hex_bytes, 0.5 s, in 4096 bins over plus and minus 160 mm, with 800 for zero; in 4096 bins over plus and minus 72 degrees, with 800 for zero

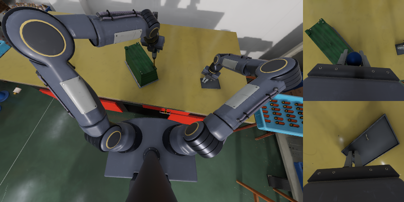R 429 694 473, 0 100 0, 78 0 -63, 6. L 20 432 515, 15 87 47, 95 1 -31, 35. Base. Camera 1469, 0 92 39, 100 0 0

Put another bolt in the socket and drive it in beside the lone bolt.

7FE832800800800800F1B7FF7F280C800800800FF9800800800
